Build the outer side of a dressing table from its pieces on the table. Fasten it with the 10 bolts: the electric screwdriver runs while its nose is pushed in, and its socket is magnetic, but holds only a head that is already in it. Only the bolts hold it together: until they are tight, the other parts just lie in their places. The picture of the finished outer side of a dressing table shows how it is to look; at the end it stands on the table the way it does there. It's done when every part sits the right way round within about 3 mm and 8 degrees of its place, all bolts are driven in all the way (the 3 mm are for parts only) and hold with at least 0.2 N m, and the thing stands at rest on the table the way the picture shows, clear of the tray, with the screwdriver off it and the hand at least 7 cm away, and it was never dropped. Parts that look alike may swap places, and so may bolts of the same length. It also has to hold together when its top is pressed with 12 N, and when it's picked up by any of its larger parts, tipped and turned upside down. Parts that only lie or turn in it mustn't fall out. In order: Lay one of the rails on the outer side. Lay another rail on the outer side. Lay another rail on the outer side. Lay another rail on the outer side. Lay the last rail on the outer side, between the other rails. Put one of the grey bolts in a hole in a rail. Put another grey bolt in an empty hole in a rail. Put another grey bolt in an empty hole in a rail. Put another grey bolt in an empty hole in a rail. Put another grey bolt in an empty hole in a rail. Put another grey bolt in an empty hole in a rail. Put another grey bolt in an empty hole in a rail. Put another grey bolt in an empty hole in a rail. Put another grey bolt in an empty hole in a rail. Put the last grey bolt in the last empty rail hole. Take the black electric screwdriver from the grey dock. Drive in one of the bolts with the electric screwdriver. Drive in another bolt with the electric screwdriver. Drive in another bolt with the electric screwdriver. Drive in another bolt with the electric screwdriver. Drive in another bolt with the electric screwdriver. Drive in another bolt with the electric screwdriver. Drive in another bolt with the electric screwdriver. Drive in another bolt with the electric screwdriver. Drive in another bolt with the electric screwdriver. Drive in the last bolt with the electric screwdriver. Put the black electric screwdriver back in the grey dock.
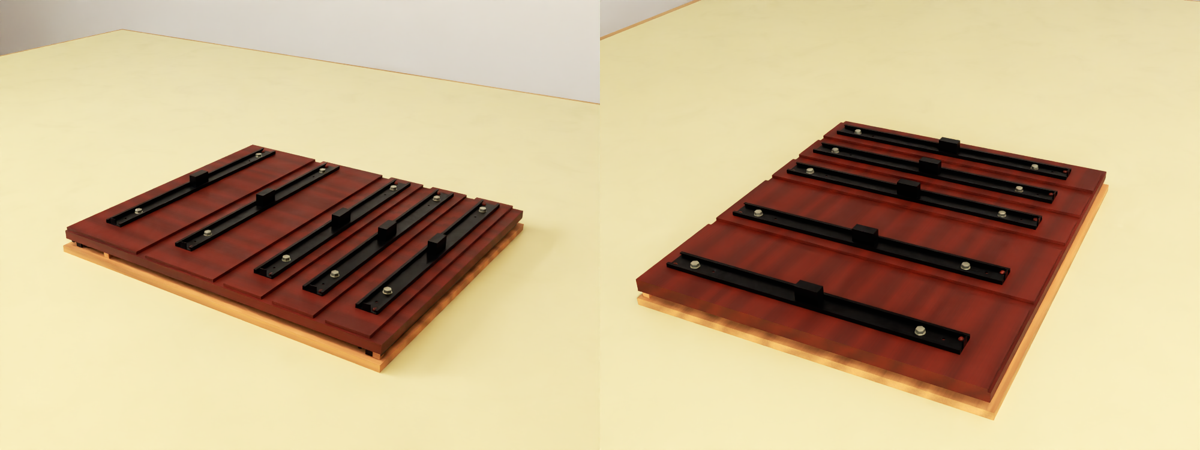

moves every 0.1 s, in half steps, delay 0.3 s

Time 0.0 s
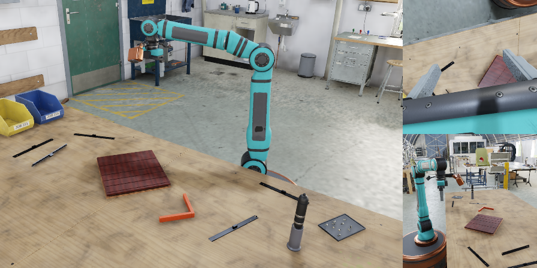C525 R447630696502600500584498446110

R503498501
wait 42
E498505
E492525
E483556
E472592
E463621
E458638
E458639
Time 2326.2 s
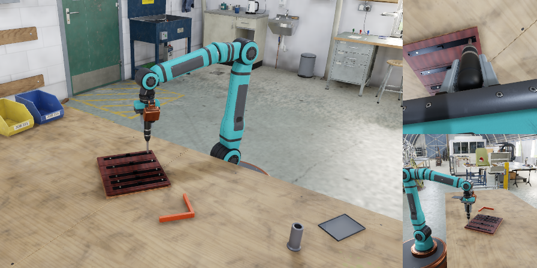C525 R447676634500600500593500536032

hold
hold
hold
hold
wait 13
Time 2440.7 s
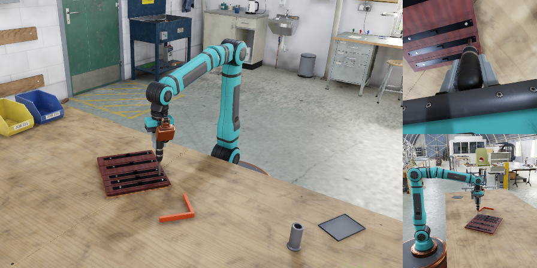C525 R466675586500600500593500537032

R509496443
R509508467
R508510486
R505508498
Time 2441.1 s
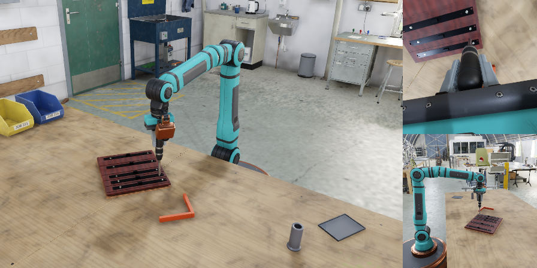C525 R467670578500600500593500537032

R501504503
hold
hold
hold
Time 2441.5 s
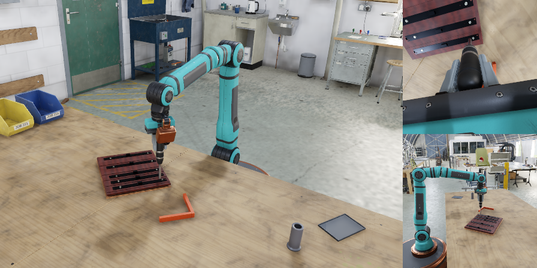C525 R468672575500600500593500537032

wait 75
R506496502
R511498504
R517498507
R517500507
R512500507
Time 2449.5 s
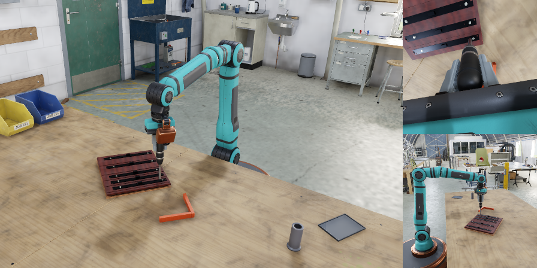C525 R468672575500600500593500537032

R507502505
R503502503
R502502501
R500502500
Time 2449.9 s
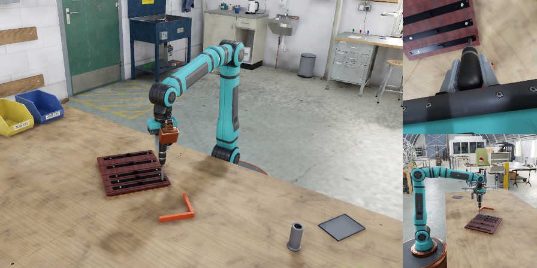C525 R471673576500600500593500537032

R500502500
R500504500
R500506500
hold
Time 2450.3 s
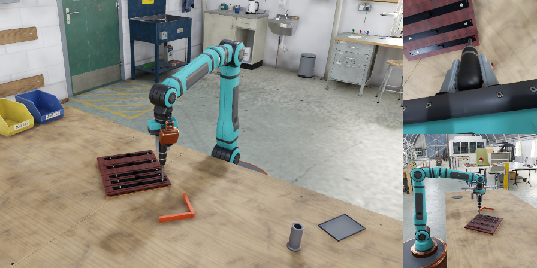C525 R471674576500600500593500537032

R499506502
R499506502
hold
hold
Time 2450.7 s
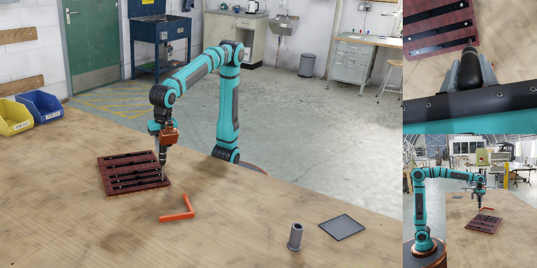C525 R471674576500600500593500537032

R502506501
R500508500
R500512500
R500512500
R501512503
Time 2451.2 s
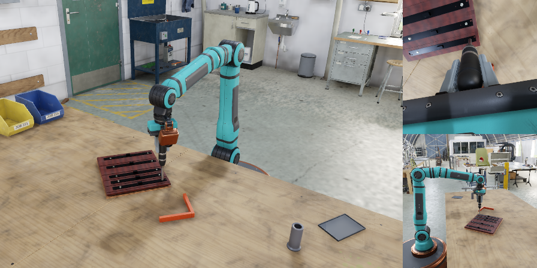C525 R470675576500600500593500537032

R501512503
hold
R499512502
hold
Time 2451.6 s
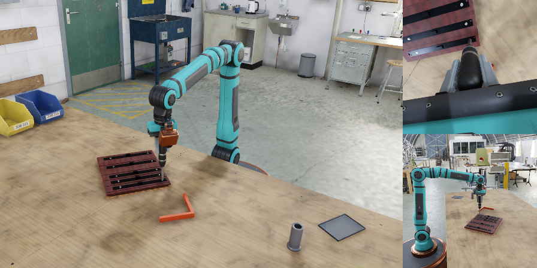C525 R470675576500600500593500537032

hold
hold
hold
hold
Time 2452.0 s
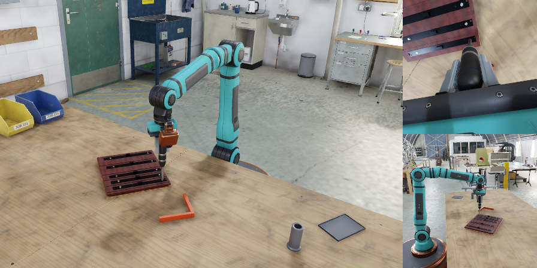C525 R470675576500600499593500537032

hold
hold
hold
hold
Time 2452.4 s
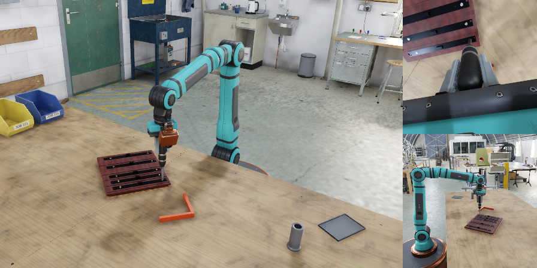C525 R470676576500600499593500537032

hold
hold
hold
hold
